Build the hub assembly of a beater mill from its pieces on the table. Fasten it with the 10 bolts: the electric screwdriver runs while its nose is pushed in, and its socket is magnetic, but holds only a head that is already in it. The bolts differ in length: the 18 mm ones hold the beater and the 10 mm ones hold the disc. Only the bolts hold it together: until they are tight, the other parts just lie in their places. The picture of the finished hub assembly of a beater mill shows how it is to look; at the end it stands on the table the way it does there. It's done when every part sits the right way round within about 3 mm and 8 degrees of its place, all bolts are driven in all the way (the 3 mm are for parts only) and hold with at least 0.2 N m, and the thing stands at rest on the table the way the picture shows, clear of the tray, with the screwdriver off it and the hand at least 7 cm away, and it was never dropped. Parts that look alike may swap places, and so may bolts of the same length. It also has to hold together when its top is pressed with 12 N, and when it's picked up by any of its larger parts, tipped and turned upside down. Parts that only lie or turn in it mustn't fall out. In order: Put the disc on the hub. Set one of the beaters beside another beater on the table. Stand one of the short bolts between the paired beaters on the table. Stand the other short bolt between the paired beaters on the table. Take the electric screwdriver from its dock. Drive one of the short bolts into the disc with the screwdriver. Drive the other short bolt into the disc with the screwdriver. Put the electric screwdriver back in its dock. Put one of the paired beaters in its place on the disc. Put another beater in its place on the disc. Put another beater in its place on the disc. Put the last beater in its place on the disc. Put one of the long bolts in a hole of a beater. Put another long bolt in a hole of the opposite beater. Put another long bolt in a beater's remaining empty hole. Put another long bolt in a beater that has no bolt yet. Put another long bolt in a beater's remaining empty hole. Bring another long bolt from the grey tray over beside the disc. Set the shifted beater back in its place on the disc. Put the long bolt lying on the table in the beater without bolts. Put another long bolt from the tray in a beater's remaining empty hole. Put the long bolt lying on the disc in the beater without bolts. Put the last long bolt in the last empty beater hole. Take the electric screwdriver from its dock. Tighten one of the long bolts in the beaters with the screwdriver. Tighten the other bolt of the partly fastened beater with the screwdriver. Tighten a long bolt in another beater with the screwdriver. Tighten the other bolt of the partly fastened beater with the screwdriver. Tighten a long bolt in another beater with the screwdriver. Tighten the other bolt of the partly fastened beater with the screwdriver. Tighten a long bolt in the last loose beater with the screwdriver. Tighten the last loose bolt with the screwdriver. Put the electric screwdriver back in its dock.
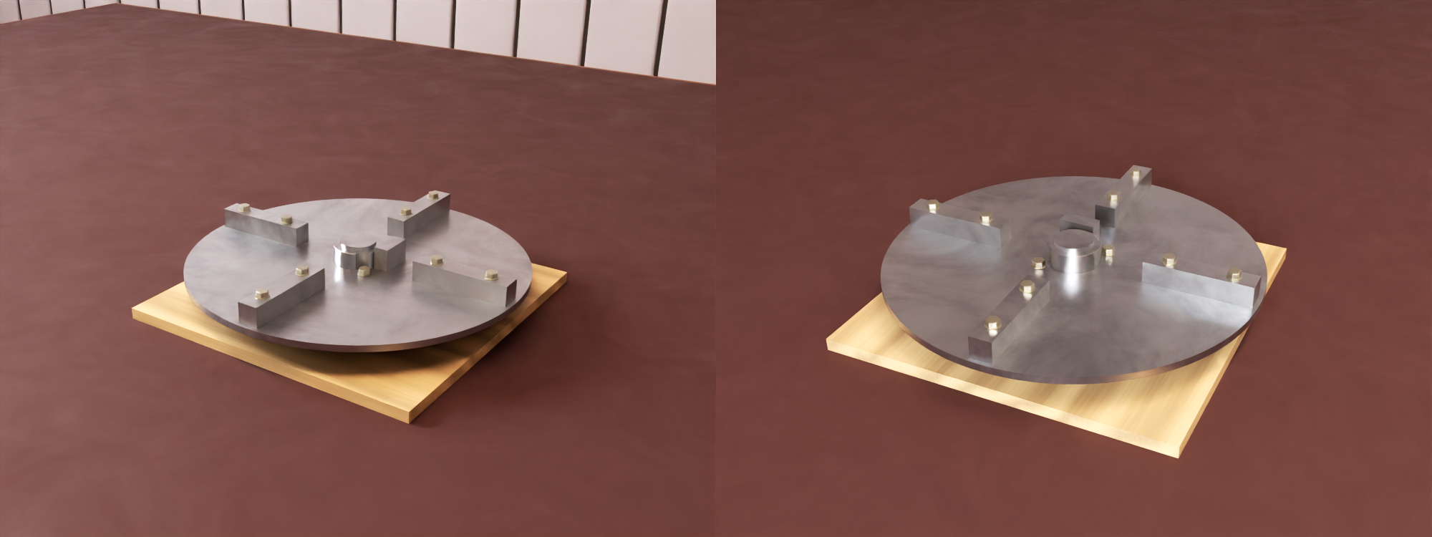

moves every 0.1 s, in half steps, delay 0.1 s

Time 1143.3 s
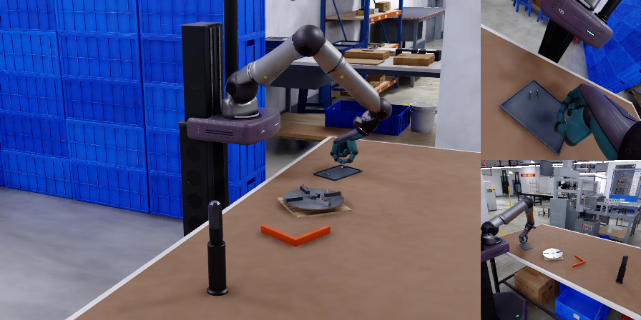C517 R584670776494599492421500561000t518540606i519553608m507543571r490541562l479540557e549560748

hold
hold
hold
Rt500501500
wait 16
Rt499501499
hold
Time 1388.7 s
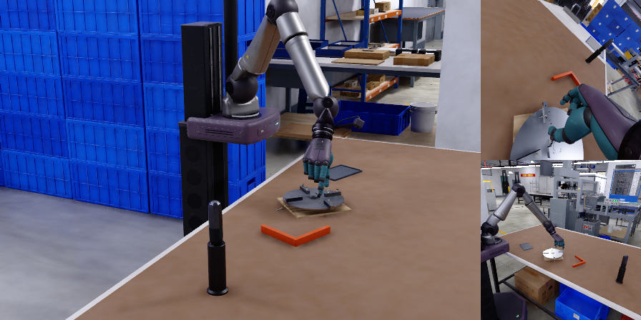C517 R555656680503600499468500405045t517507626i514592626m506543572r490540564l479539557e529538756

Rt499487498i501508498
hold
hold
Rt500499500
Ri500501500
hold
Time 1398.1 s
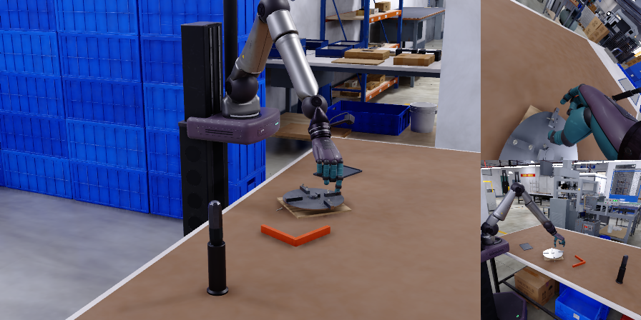C517 R561656679499600500525500403041t515508624i515585625m506543575r490540566l479539559e523536754

R488544482
R490542485e599542518
R493536493e618548536
R496524498e617548545
R499510498
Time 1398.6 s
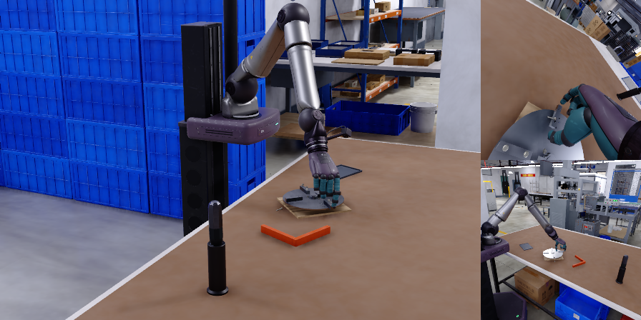C517 R559665676499600500526501403041t515508624i515585625m506543575r490540566l479539559e538543755

R499504498
hold
hold
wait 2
Rt500504500i500497500m500500499
Rt501509500i501492500m500500498r500500499l500500499
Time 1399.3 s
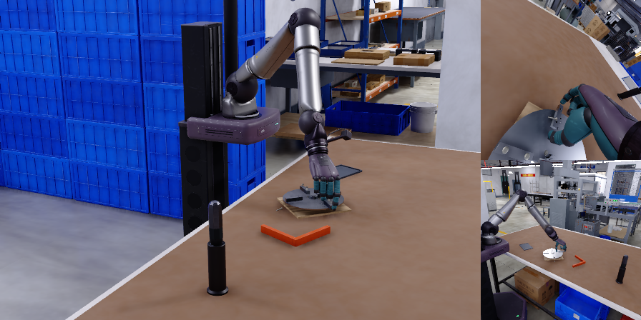C517 R559667676499600500525500403041t515508624i515585625m506543575r490540566l479539559e547548758

Rt501514499i501487499m500500497r500500497l501500497
Rt500499500i500501500m500500501r500500501l500500501
Rt500499500i500499500r500500501
Rt500505500i500493500m499500500r500500501l500500501
Rt501512499i501486499m500500497r500500497l500500497
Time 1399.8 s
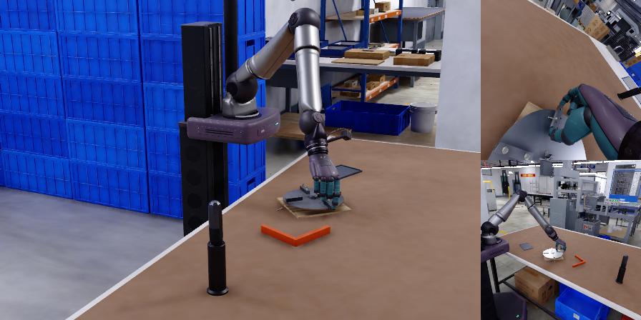C517 R559667676499600500525500403033t515514624i515580625m506543574r490540566l479539560e547548758

R498498501t501514498i501486498l501500497
Rt501516497i501485497m500500497r500500497
Rm500500497r500500497l501501498
Rm500500497l500500498
R498496501i502485498m500500497r500500497l500500498
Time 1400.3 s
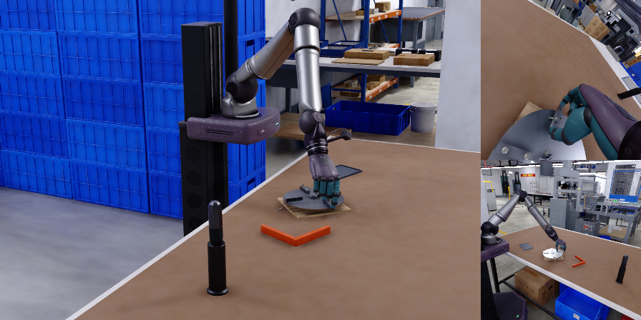C517 R559666676499600500525500403029t515515624i515577625m506544569r490540561l479540556e547547758

R498492501m500500497r500500497l500500498
R498492501m500500497l500501498
R498490501m500500497r500501498l500501498
R498490501t500515498l500501498
R498490501m500501498r500501498
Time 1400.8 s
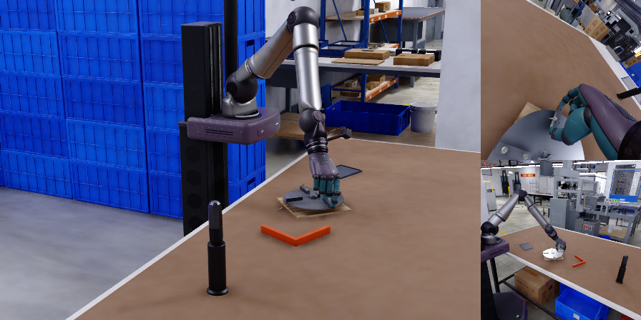C517 R559665676499600500525500403029t515516624i515577625m506544565r490541558l479541552e546546758

R498490501r499501499l500501499
R498490501t501515498m500501499
R498490501r499502499
R498492501
R499492503
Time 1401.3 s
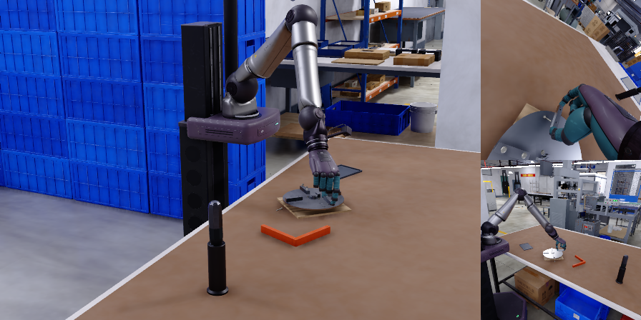C517 R559663676499600500525500403030t515516624i515577625m506545563r490542556l478542551e545545759

R501492502
hold
R498496501
Rt502515498
hold
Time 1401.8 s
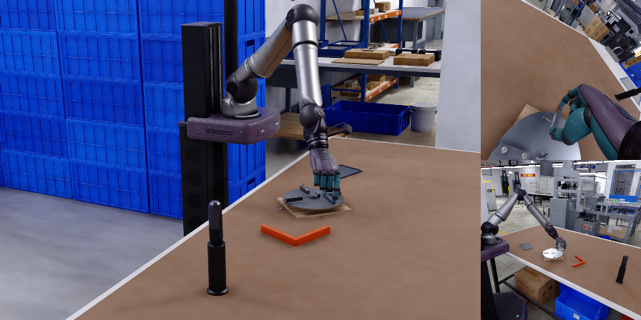C517 R559662676499600500525500403030t515516624i515577625m506545563r490543556l478542551e545545760

hold
hold
hold
hold
Rt501515498
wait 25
Rt500515498
hold
hold
Rt501515498
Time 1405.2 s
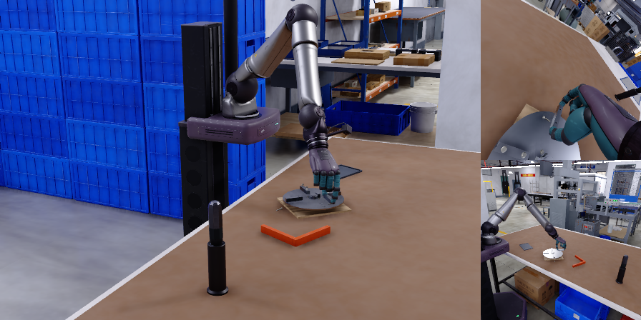C517 R559662676499600500525500403030t515515624i515577625m506545563r490543556l478542551e545545760

hold
hold
hold
hold
hold
hold
hold
hold
Rt502515498
hold
hold
hold
hold
hold
hold
hold
Rt501515498
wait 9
Rt500515498
hold
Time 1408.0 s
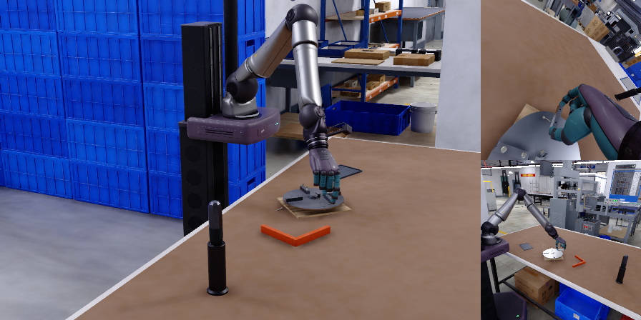C517 R559662676499600500525500403030t515515624i515577625m506545563r490543556l478542551e545545760

hold
Rt501515498
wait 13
Rt502515498
hold
hold
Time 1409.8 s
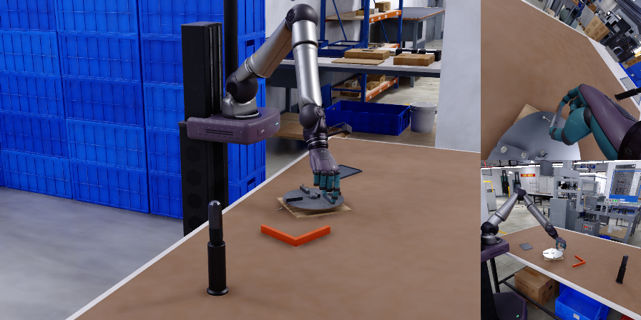C517 R559662676499600500525500403030t515515624i515577625m506545563r490543556l478542551e545545760

R498494501
R497488502
R495478503499498498500
R490474507500496500500t500515498
R484480508498494501500
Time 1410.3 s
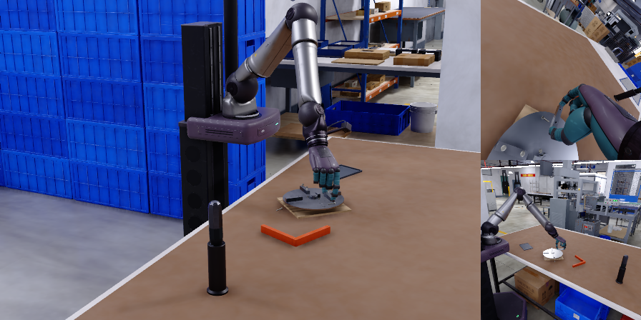C517 R558660676500600500526500403030t516515624i515577625m506545563r490543556l478542551e545544761

R482492509498494501500i501485497e484488501
R482506509500494500500
R487516509500494500500t501515498
R488522508
R491524504
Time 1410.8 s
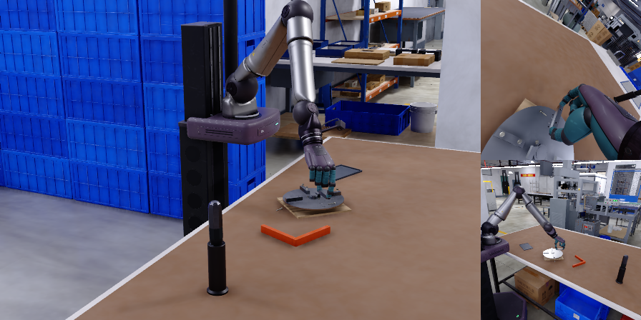C517 R555660678499600499530500405030t515515624i515577625m506545563r490543556l478542551e542542761

R495520503
R497514502
hold
hold
hold
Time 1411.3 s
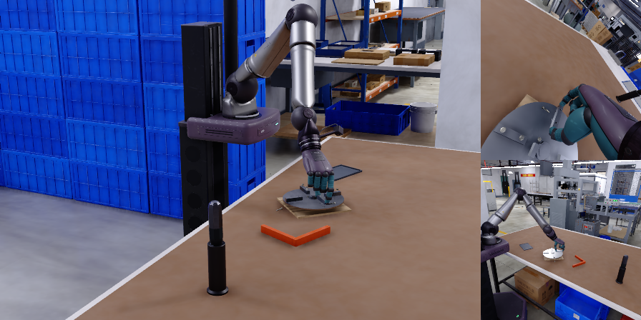C517 R554664678499600499531500405030t515515624i515577625m506545563r490543556l478542551e545545760

hold
hold
hold
hold
hold
hold
hold
hold
R498500501
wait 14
Rt500516498
hold
hold
hold
hold
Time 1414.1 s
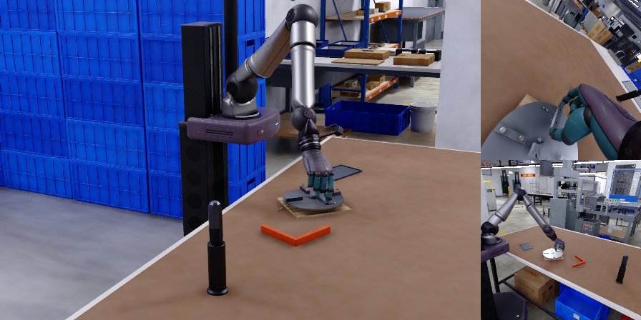C517 R554664678499600499531499405030t514515624i515577625m506545563r490543556l478542551e545545760

hold
hold
Rt502516498
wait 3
Rt501515498
R500502500
R500508500500498500500
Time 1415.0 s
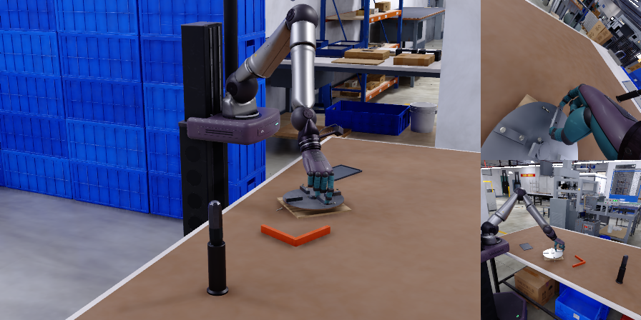C517 R554664678499600499531499405030t515515624i515577625m506545563r490543556l478542551e545545760

R499512498
R497512499t500516498
R498508501
R498504501
R498502501
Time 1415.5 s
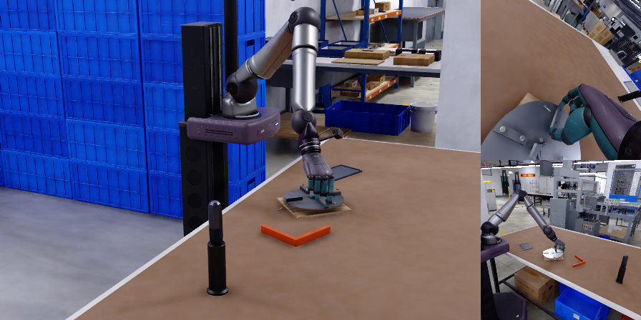C517 R555666678499600499532500405030t514515624i515576625m506545563r490543556l478542551e547547759

hold
hold
Rt501516498
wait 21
Rt502516498
hold
hold
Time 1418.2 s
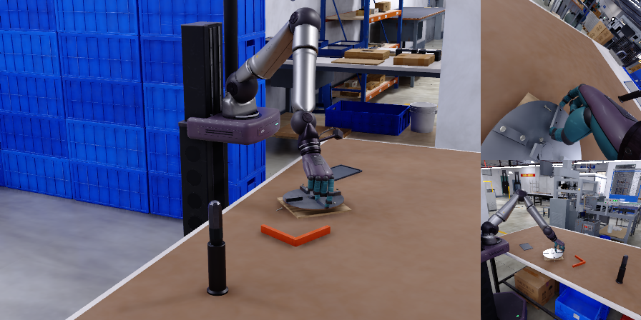C517 R554667678499600499532500405030t515515624i515576625m506545563r490543556l478542551e548547759

Rt501516498
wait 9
Rt500513498i501488498
Rt500505500i500496500
Rt500499500i500501500
Rt500498500i500502500
Rt500499500i500501500
Rt500498500i500502500
Rt500497500i500503500
hold
Rt500497500i500504500m500499505r500499502l500500502
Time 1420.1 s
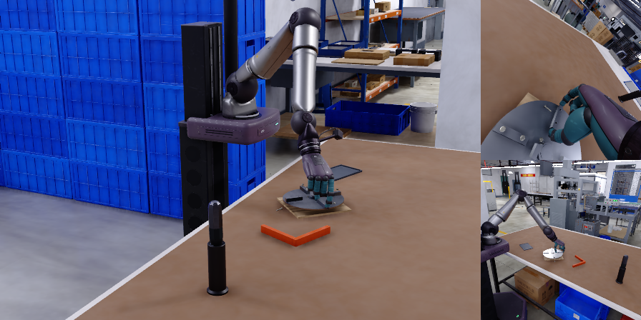C517 R554667678499600499532500405037t515511625i515581625m506545563r490543556l478542551e548547759

Rm500500506r500498506l500499503
Rt500499500m500500506r500499504l501497504
Rm500500506l501498505
Rm500499505r501498504l500500503
R500492500l500500503
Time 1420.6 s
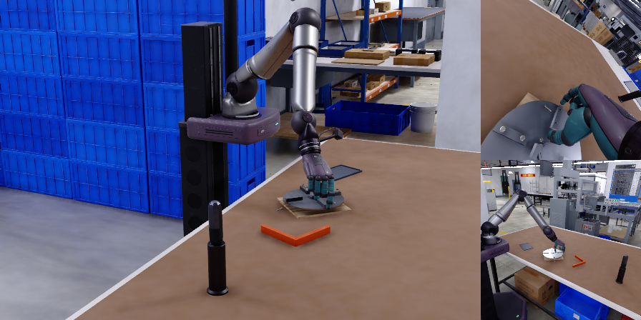C517 R554667678499600499532500405040t515509625i515584625m506544571r490541561l479539556e548547759

R501484502m500500502
R504468507r500501502l501499502
R507454514
R509448520
R510450522
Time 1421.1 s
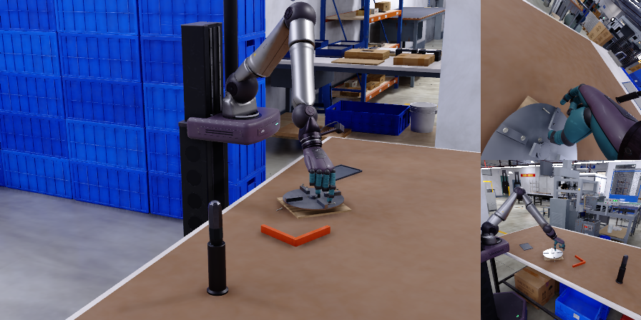C517 R556661679499600499532499405040t515509625i515584625m506544574r491540565l479539559e544543761

R508462519
R504474514
R501486509501500502500
hold
hold
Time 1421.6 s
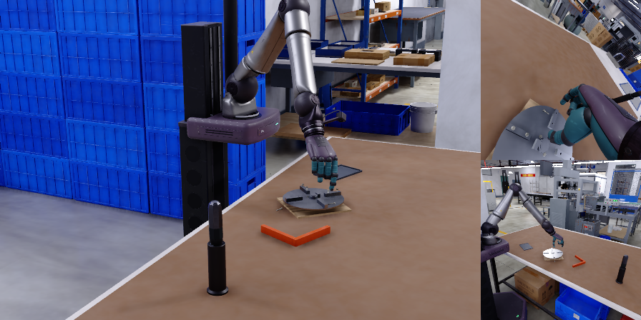C517 R557654682499600499532500405040t515509625i515584625m506544574r490540566l479539559e540537766

hold
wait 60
Rt500498500i500504500
Rt500492501i500511501
Rt500484500i500517500
Rt500483498i500516498
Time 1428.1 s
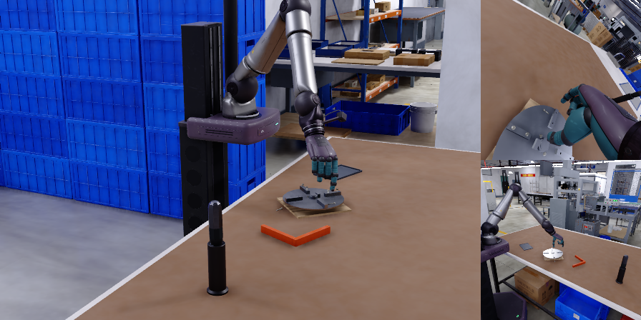C517 R557654682498600499532500405049t515503625i515592626m506544574r490540566l479539559e541537767

Rt501488498i501510498
Rt500494498
hold
hold
hold
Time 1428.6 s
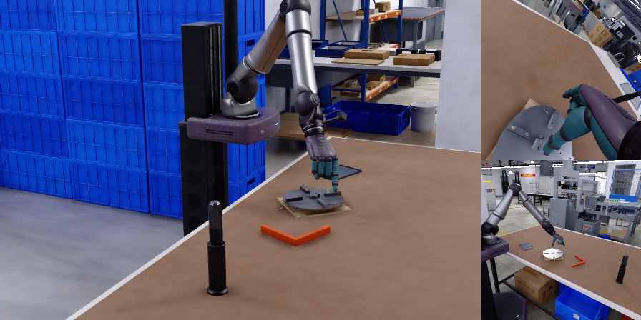C517 R557654682498600500532500405071t515488623i516605624m506544574r490540566l479539559e541537767

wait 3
Rt500514502i499489501
Rt500515502i499488501
Ri500487499
Ri500489489
Ri501487482
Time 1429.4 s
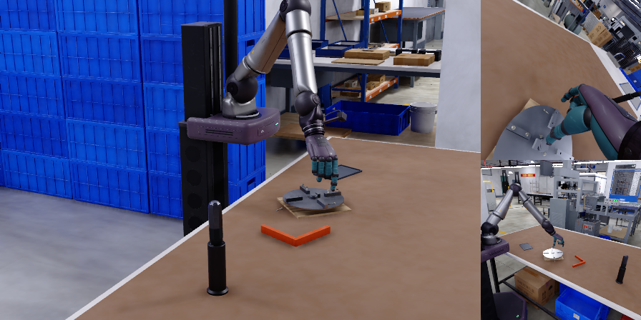C517 R557654682498600500532500405048t515503627i515590624m506544574r490540566l479539559e541537767

Rt500500497i501489485
Rt500504493i501490492
Rt501510486i502489499
Rt501511484i502488500
Rt501510488i502488500
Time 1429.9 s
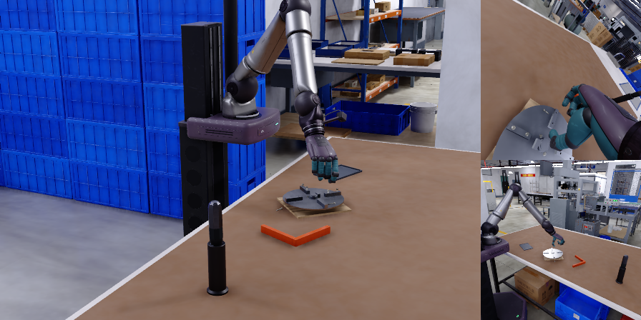C517 R557654682498600499532500405030t516512615i517570608m506544574r490540566l479539559e541537767

Rt501509494i501489500
Rt501510498i500495500
Rt501511499i500496500
Rt501510500
Rt500510500
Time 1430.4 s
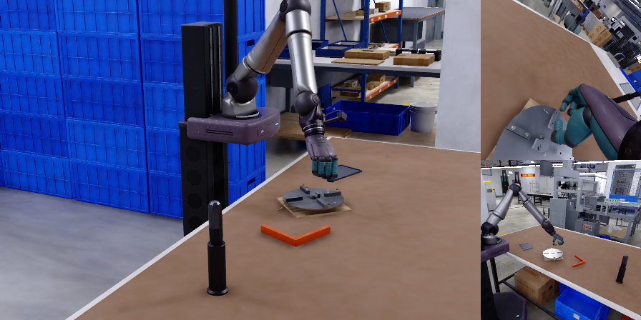C517 R557654682498600499532500405008t517527606i518558608m506544574r490540566l479539559e541537767

Rt500504500i500498499
Rt501505496i502492495m500500498r500500499l500501499
Rt502512492i503485490m500500497r500500497l500500497
Rt502516490i503484489m500500497
Rt499497503i498508504m500500502r500500502l500500501
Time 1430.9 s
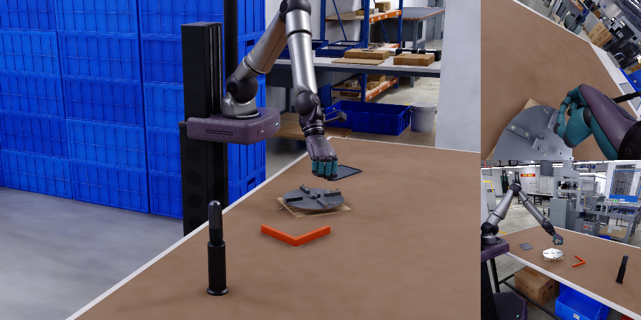C517 R557654682498600499532500405000t518538603i520550603m506544572r491540564l479539558e541537767

Rt499498503r500500502l500500502
Ri498507504m500500502
Rt500500502m500500501r499500501l500500501
Rt500500501
Rr500500501
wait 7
R497494499
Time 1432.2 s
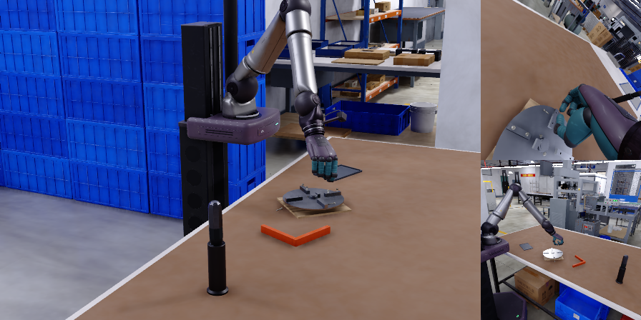C517 R557654682498600499532500405000t518537607i518557608m506544575r490540566l479539560e541537767

R494482499
R484468501503498498500
R469454504509494499500
R446456505513490498500
R426470504517486496500
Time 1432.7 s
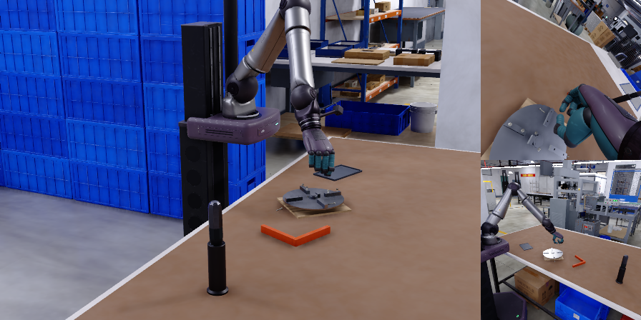C517 R554648682499600502534503406000t518537607i518557608m506544575r490540566l479539560e541536770

R410494502517484493500
R407516502515482490500
R410536502510482486500
R416550504503484483500e442516428
R423562504499488484500
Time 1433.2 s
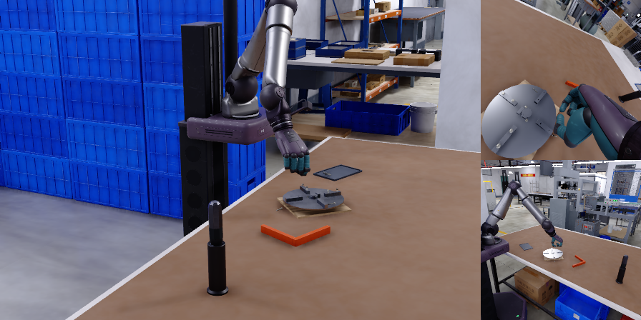C517 R535650683504599513546510412000t518537607i518557608m506544575r490540566l479539560e529534762

R434568506494490484500
R447568507492492488500
R458564506492496491500
R470556506494498494500
R482548505497498495500
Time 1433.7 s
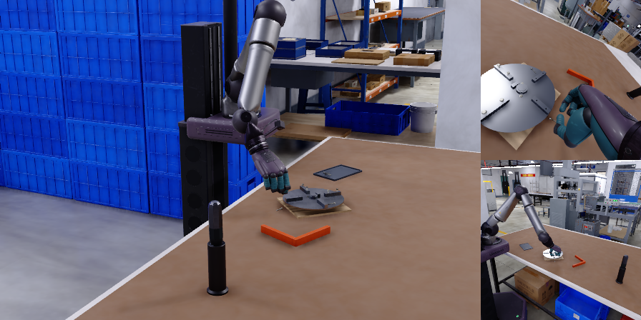C517 R523665684513599510552502415000t518537607i518557608m506544575r490540566l479539560e519540747

R488538503
R495532503
R497524502
R497516502
R498508501
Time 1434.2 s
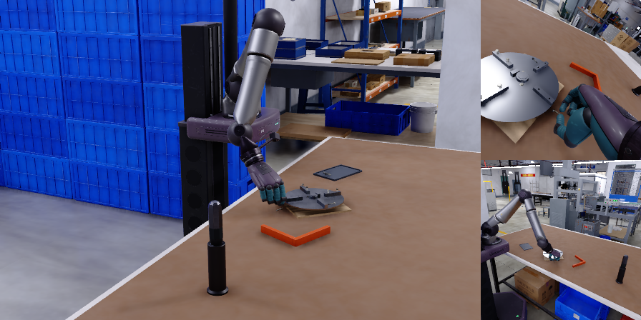C517 R521673685515598509553500415000t518537607i518557608m506544575r490540566l479539560e518546740

R498504501
hold
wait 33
R503500501
R509504499
R517508496
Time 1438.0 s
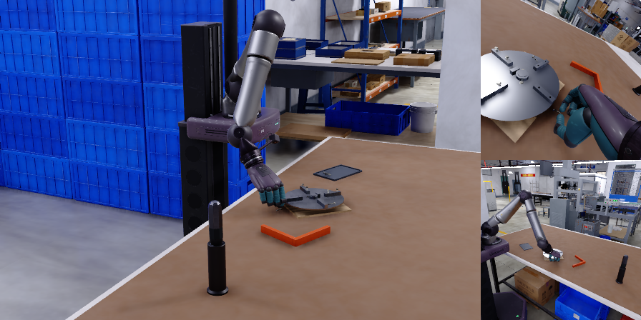C517 R521674684515598509553500415000t518537607i518557608m506544575r490540566l479539560e518547739

R518512495
R515514497
R507514500
R501508502
R499506503
